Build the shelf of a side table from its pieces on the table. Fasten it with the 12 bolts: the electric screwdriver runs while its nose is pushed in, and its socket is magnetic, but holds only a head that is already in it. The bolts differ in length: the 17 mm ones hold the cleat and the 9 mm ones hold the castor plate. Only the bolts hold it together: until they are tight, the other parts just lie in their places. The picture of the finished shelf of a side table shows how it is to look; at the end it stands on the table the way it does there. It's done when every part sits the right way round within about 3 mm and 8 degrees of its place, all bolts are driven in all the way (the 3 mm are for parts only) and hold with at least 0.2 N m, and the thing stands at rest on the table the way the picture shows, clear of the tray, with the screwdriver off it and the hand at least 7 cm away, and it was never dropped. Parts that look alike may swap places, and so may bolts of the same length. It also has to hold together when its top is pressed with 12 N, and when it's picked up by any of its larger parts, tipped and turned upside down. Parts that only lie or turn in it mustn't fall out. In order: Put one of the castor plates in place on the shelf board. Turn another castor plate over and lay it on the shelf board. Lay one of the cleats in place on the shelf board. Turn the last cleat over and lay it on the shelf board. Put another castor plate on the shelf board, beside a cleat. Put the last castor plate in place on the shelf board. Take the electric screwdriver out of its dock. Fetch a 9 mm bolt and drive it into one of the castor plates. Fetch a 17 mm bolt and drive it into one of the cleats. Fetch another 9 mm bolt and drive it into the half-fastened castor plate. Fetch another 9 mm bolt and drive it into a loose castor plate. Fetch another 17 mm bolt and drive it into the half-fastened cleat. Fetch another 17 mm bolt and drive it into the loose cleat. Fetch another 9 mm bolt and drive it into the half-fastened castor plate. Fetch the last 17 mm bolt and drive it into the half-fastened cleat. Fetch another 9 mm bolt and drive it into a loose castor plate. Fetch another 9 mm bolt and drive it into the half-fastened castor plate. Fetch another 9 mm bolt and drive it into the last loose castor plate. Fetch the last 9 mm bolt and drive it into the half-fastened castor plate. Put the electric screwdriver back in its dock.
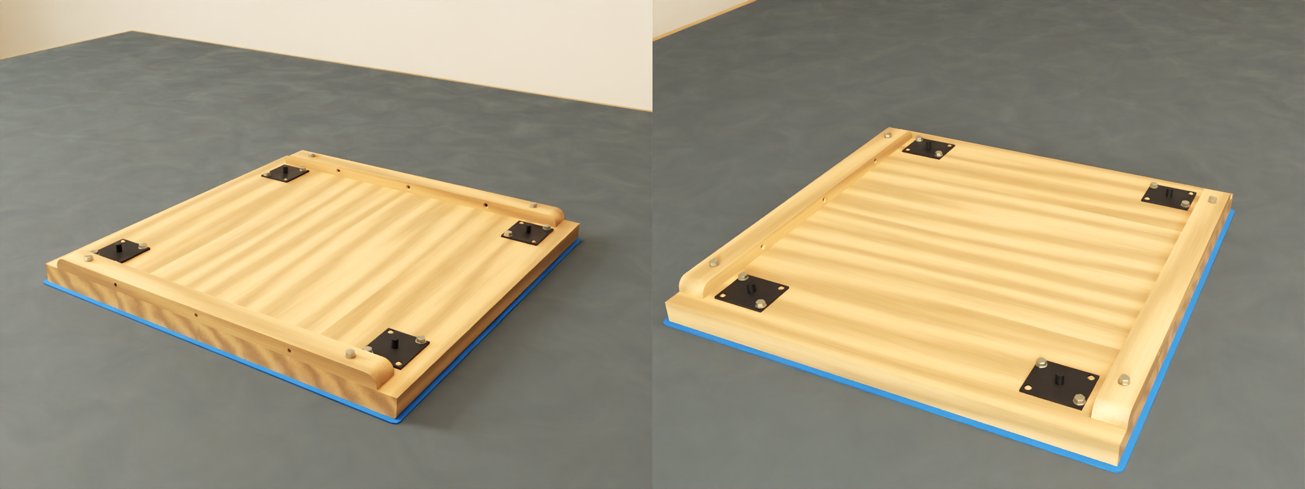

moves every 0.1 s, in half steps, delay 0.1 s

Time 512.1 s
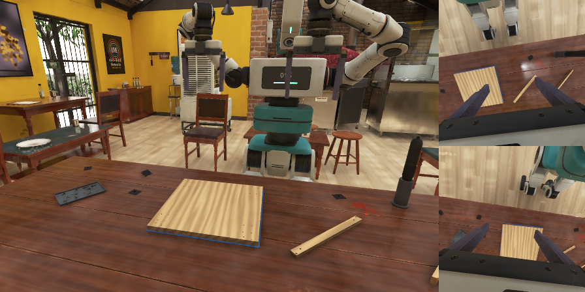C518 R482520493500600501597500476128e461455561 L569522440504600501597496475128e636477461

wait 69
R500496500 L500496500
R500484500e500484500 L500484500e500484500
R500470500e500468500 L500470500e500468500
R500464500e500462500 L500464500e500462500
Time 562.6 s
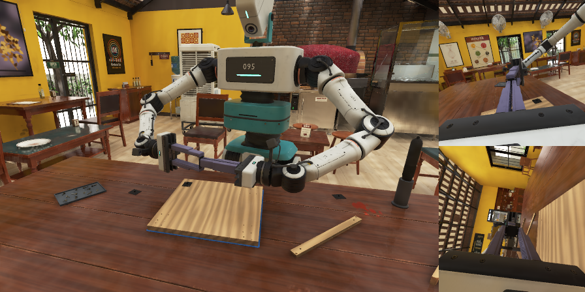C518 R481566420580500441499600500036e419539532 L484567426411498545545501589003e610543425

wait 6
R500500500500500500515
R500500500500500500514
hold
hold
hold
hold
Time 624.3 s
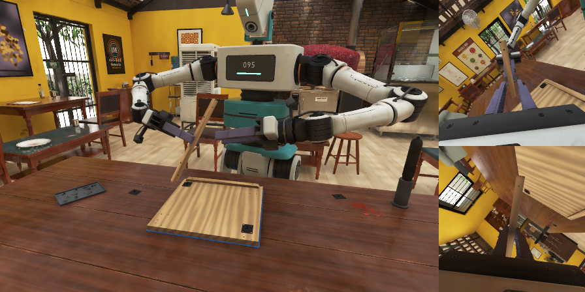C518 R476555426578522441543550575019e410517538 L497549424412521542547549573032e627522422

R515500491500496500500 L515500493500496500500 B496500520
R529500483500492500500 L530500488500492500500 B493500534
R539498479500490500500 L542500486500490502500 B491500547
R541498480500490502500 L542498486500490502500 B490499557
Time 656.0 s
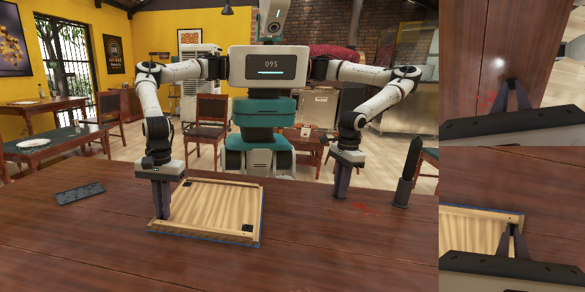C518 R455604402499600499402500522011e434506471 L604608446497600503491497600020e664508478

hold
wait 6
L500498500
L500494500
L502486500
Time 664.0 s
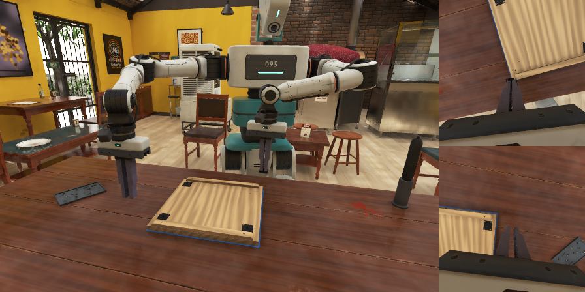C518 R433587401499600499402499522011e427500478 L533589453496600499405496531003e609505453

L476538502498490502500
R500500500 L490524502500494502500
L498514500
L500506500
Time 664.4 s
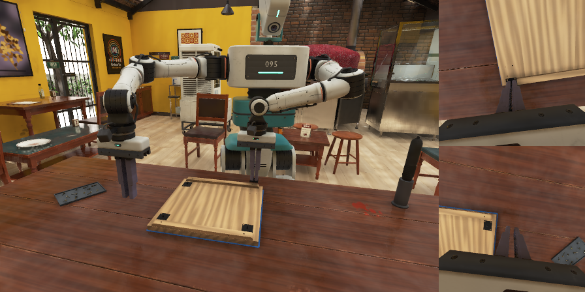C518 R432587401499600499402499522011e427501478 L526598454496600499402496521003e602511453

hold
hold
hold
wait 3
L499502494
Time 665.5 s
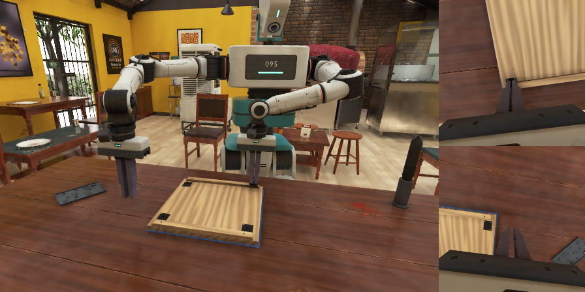C518 R432587401499600499402500522011e427501478 L526599450496600499402496521003e601512454

L500512478
L502514489
L502516498
L500512500
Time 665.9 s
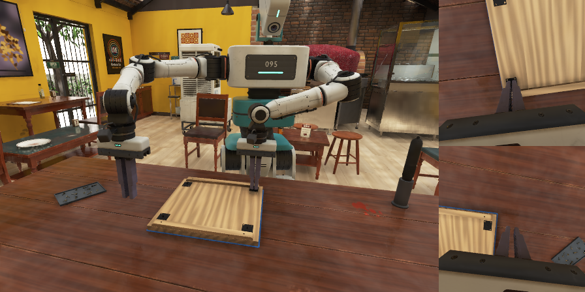C518 R432587401499600499402500522011e427501478 L525602446496600498402496521003e600513454

L498508500
L498506500
hold
hold
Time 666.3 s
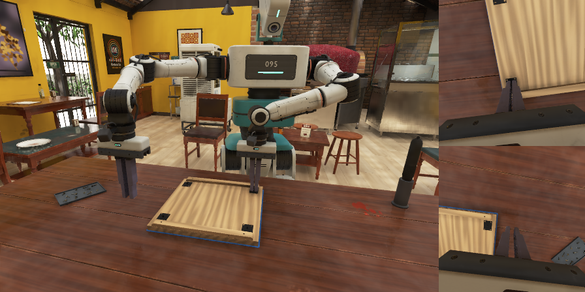C518 R433587401499600499402500522011e427500478 L525604445496600498402496521003e600514454

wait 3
L496502501
L494500499500498500500
hold
L498500500
hold
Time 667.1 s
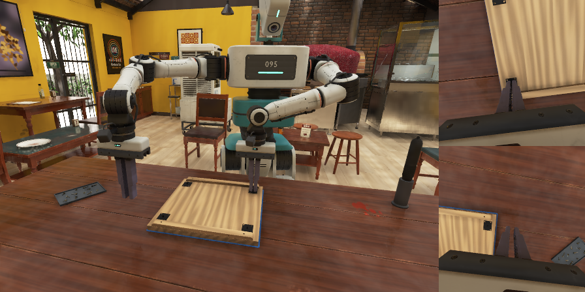C518 R432587401499600499402500522011e427501478 L525604445496600498402497521003e599514454

hold
L500502498
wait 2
L500500500
L502498500
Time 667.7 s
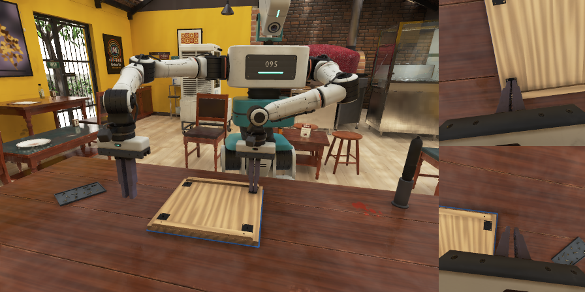C518 R432587401499600499402500522011e427501478 L525604445496600498402496521003e599514454

L502498502
L502500502
L500502500
hold
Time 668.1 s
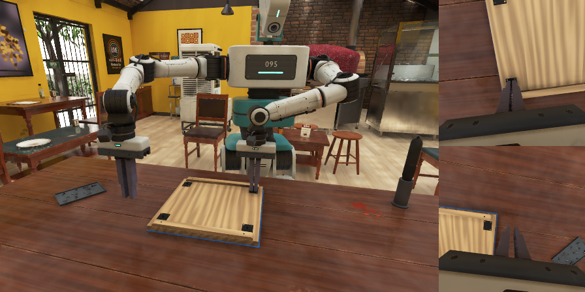C518 R432587401499600499402500522011e427501478 L525604445496600498402496521003e599514454

hold
hold
hold
L500500500500500500514
L500500500500500500508
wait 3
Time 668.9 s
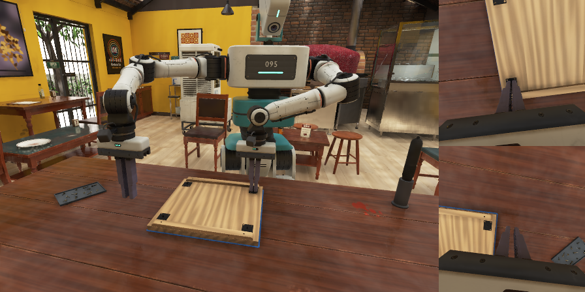C518 R432587401499600499402500522011e427501478 L525604445496600498402496521011e599514454

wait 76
L500496500
L502490500
L504478499
L506464499500502500540e511474494
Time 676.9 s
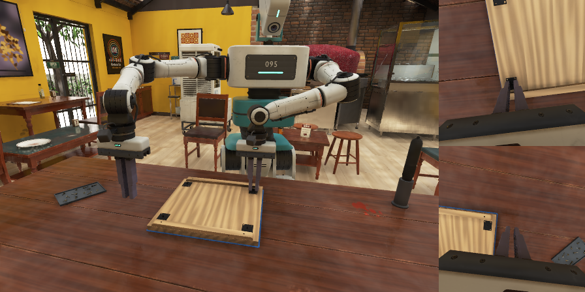C518 R432587401499600499402500522011e427501478 L525603445496600498402496521011e600513454

Re502494498 L516452497500504500540
L530444499502504500540
L548438495500508500540
L562438493500510500540
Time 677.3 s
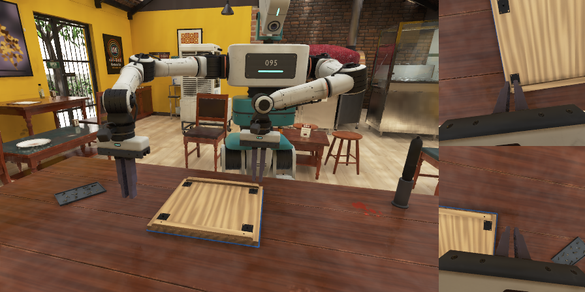C518 R432587401499600499402500522011e428500477 L529592445496600498403496523011e604506453

L568434492502512500528
L570434492502512500500
L570434492502512498500
L570432492502512498500
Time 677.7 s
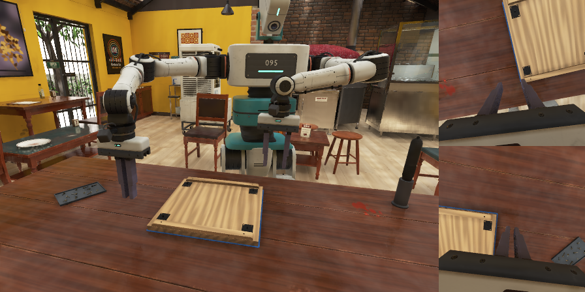C518 R432587401499600499402500522011e428500477 L544578443495600498405496531051e620497453

L570432494502512500500
L568434494500512500500
L566432494500512498500
L566430494502512498500
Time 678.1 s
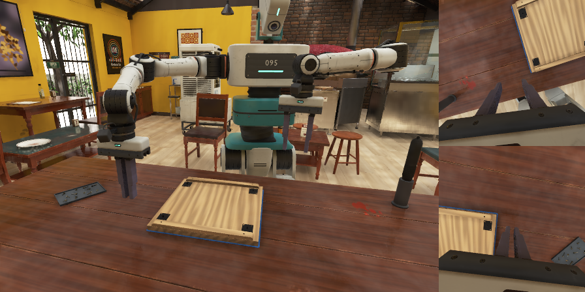C518 R433587401499600499402500522011e428500477 L559563442494600498408496540056e636489458

L570430494502512498500
L574432493502512498500
L572436493502512500500
L569440490500512500500
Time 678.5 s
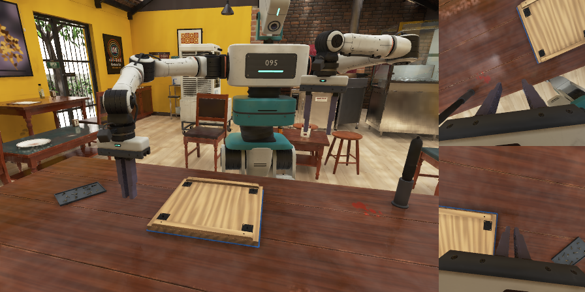C518 R432587401499600499402500522011e428500477 L575547441495600499413496548056e648483465

L575454489500512498500
L581470487502512498500
L587490488502512500500
L591504488500512500500
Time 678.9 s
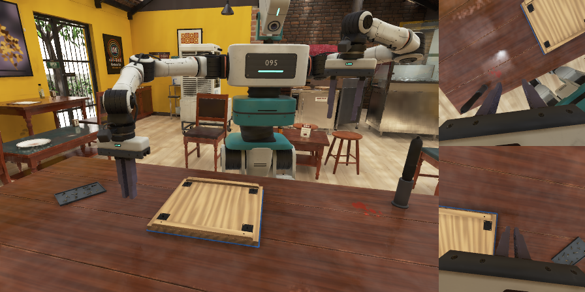C518 R432587401499600499402500522011e428500477 L592537439495600500418496557056e659482474

L593514485500512498500
L594518483500512498500
L594518483500512498500
L595516485500512498500
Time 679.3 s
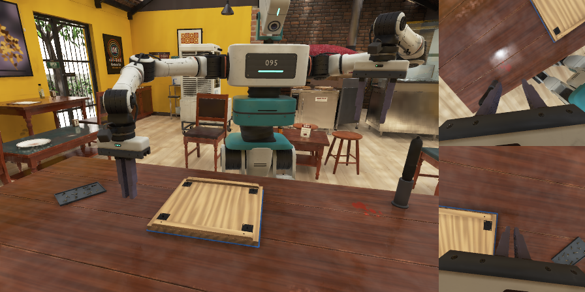C518 R432587401499600499402500522011e428500477 L613539436495600500423496564056e670486485

L593514487500512498500
L592512490500512500500
L586510493500512500500
L576510494500510498500
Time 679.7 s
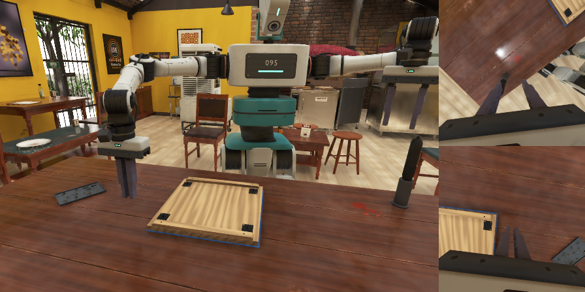C518 R432587401499600499402500522011e428500477 L634542433495600501430496571056e676490494

L556508494500506498500
L538504495500504498500
L520502496
L508500499
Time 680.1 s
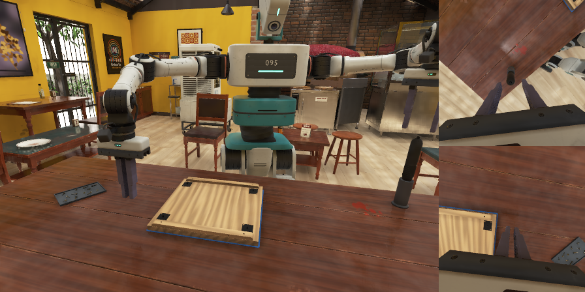C518 R432587401499600499402500522011e428500477 L647544432496600501434496575056e678492498

hold
hold
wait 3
L500500500500500500494
L500506500
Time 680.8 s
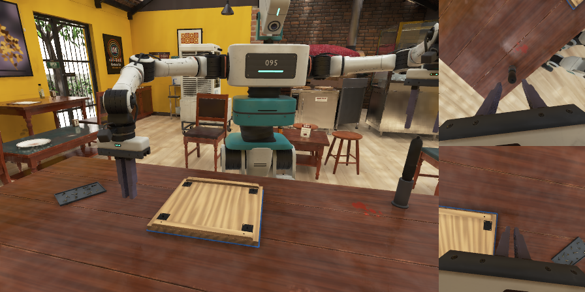C518 R432587401499600499402500522011e428500477 L648544432496600501434497575056e678492498

L500512500
L500526502500500500504
L498538502
L498550500
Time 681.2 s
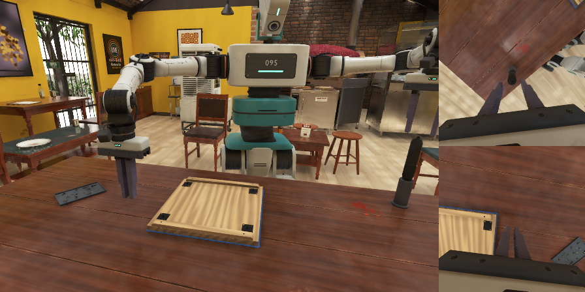C518 R432587401499600499402500522011e428500477 L648548432496600501434497575050e679493499

L496558499
L498564498
L498568500
L498566502
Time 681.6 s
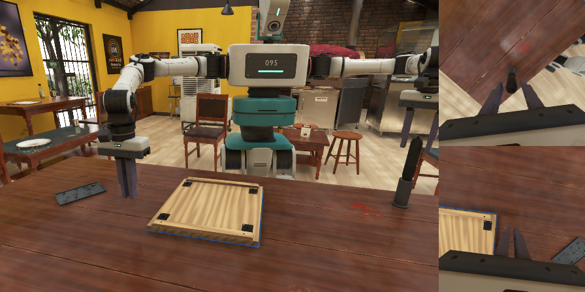C518 R432587401499600499402500522011e428500477 L648561432496600501434497575050e679496499

L498560502498500500492
L500550500
L502542500
L502528500
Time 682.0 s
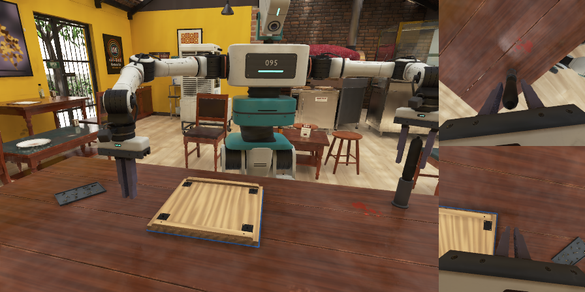C518 R432587401499600499402500522011e428500477 L648574432496600501434497575050e679500500

L502516500
hold
L500502500
hold
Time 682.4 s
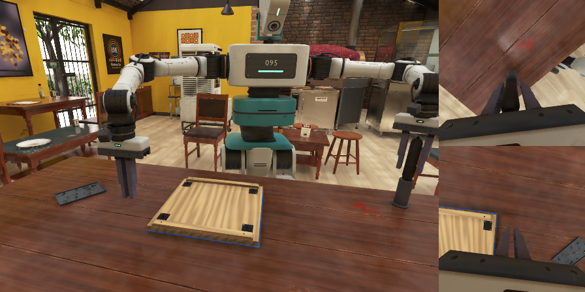C518 R432587401499600499402500522011e428500477 L648577432496600500434497575042e679501500

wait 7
L500500500500500500460
L500500500500500500460
L500500500500500500460
L500500500500500500460
hold
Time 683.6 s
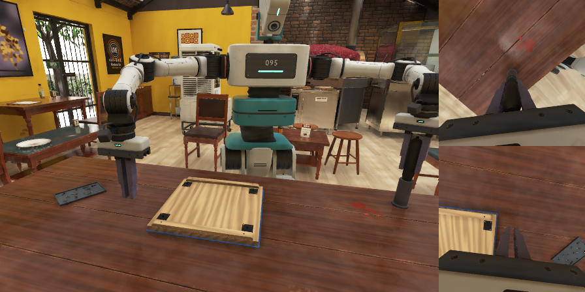C518 R433587401499600499402500522011e428500477 L648577432496600500434497575030e679501500

hold
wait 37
L498494502
L498486502
L498470500
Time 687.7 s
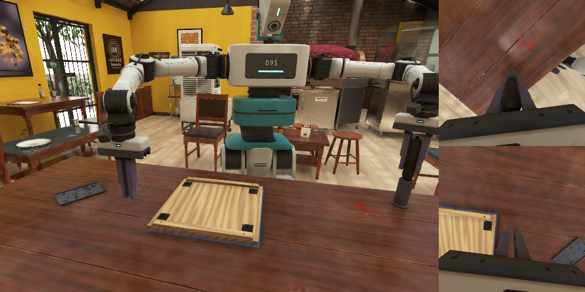C518 R433587401499600499402499522011e428500477 L648577432496600500434498575030e679501500

L500458498
L502452498
L502446500
L500442500e500480498
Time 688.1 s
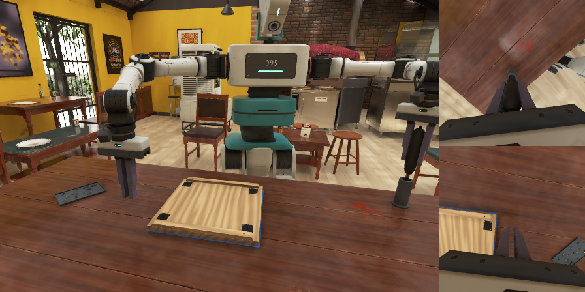C518 R432587401499600499402500522011e428500477 L648568432496600500434497575030e679499500

L498440500
L498444502
L501450506
L502456510
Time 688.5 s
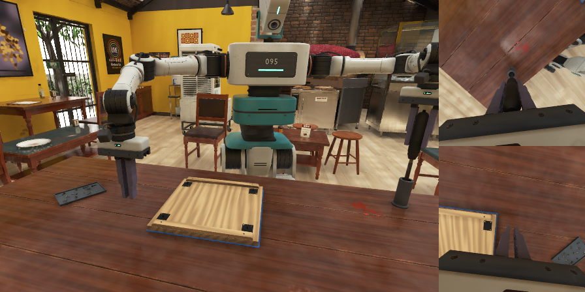C518 R432587401499600499402500522011e428499477 L648555433496600500434497575030e679495500

L499466514
L497480519
L499488518
L500494512
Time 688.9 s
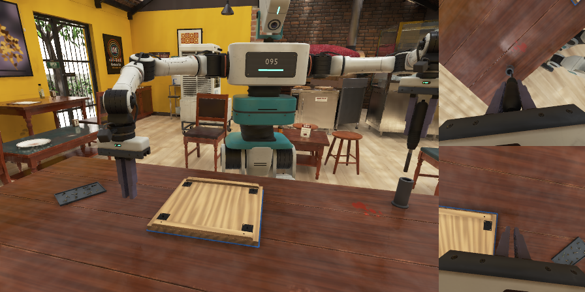C518 R432587401499600499402500522011e428499477 L648549436496600500434497575030e680494502

hold
hold
hold
hold
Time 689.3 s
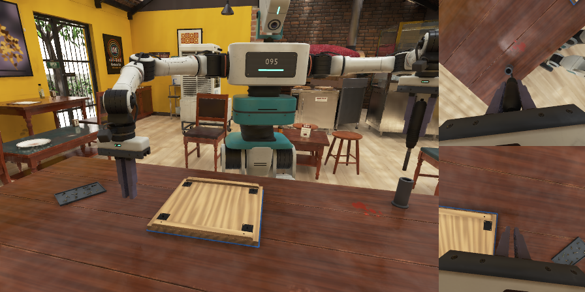C518 R432587401499600499402500522011e428499477 L648549437496600500434497575030e681494503

B500500501
R504500497 L503498504 B500500506
R514500489500498500500 L510498512500498500500 B500500514
R527500479500494500500 L520498521500494500500 B500500523
R534500476500492500500 L525500526500492502500 B500500532
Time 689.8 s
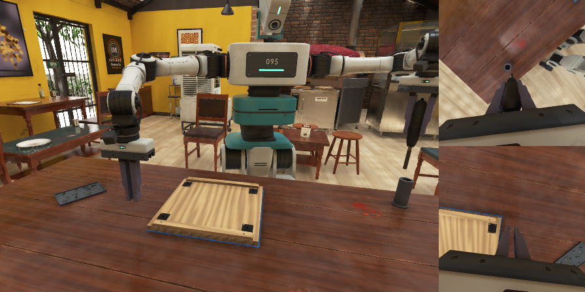C518 R439587396500600499402500518011e430499474 L652549442496600500431497572030e682494507

R536500475500492500500 L525500528500494502500 B500500539
R536498475500494500500 L523498528500494500500 B500500546
R535498479500494500500 L519496527502494500500 B500500553
R533500482500494500500 L517498525502494500500 B500500559
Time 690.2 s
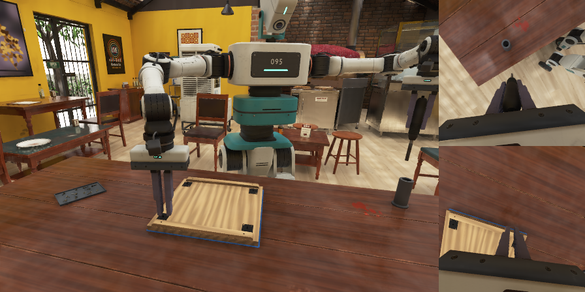C518 R467587379500600500400500500011e445500455 L669549463496600499419497559030e686495531

R532500484498494500500 L515498526500494500500 B500500564
R530500488498494500500 L512498524500494500500 B500500569
R527498493 L508498523500496500500 B500500573
R526500495500496500500 L506498519500496500500 B500500576
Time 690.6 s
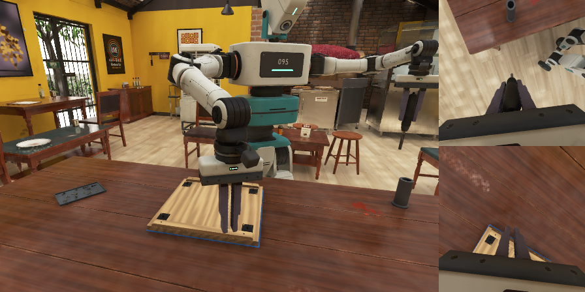C518 R510587364500600499403500475011e471501435 L685549495496600499407497537030e684495564

R520500496 L505496515500496500500 B500500578
R514500498500498500500 L502496514 B500500580
R510500498498498500500 L500498510 B500500580
R506500501498498500500 L501498506500498500500 B500500579
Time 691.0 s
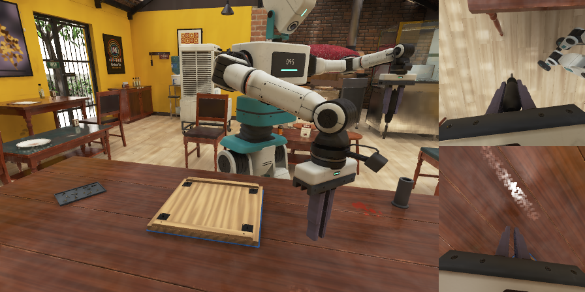C518 R559587361500600500413500450011e503502419 L692549534496600498401497511030e673495600

R500500500 L500498500 B500500578
R496500499 L499498496502500500500 B500500576
R491500497500502500500 L499498492502502500500 B500500573
R485500495 L500498488500502500500 B500500569
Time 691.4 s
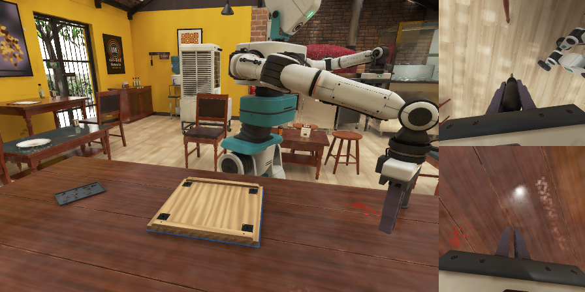C518 R601587369500600499428499430011e535502412 L689549568497600497401497486030e655495629

R481500493500504500500 L503498485500504500500 B500500564
R478500492500504498500 L505496481500504500500 B500500558
R474500489500504498500 L506496477500504500500 B500500552
R471500485500504500500 L508498474500506500500 B500500546
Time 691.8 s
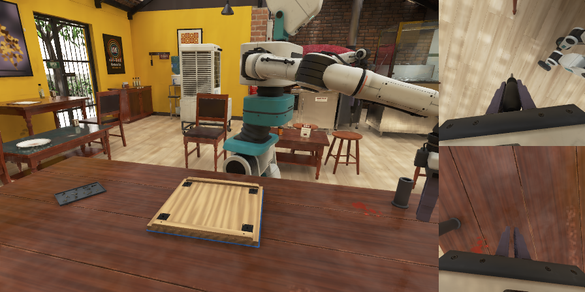C518 R629587380500600499441500420011e557501411 L683549592498600497405497470030e638495647

R469500483500506500500 L510498474500506500500 B500500538
R467500484500506500500 L511498472500506500500 B500500530
R464500480500506500500 L512498467500506500500 B500500522
R464500478500508500500 L514498467500506498500 B500500515
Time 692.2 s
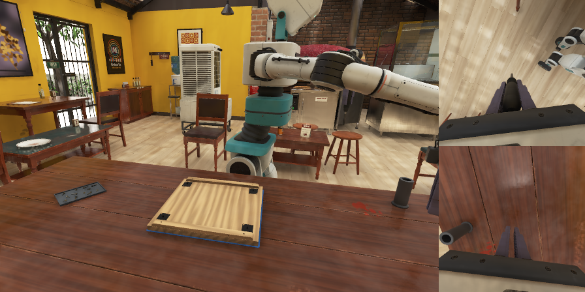C518 R640587386500600499446499416011e567501410 L679549601498600496407496464030e629495654

R462500478500508500500 L514498467500506498500
R462500480500506500500 L512498467500508500500 B495500501
R469500483502506500500 L511498472 B487500499
R480498489 L503496485500502500500 B476500500
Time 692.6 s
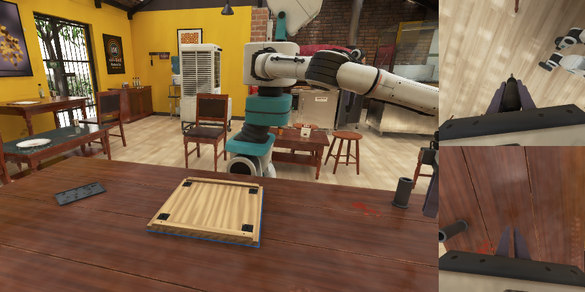C518 R633588383500600499443499418011e562500408 L680549596497600496406496467030e631495652

L499496496500502498500 B466500500
R496498501 B457500500
R496498501 L498496500 B450500500
B444500500
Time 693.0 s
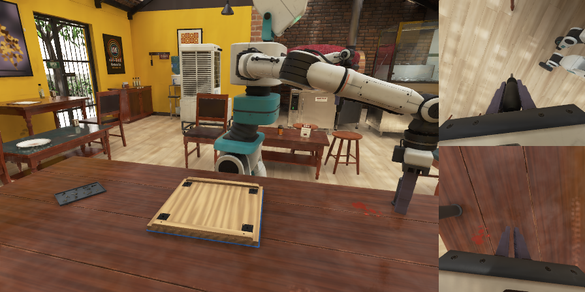C518 R616587388500600500442500418011e547500412 L666549601498600496405497468030e620495655

B440500500
B436500500
B434500500
B434500500
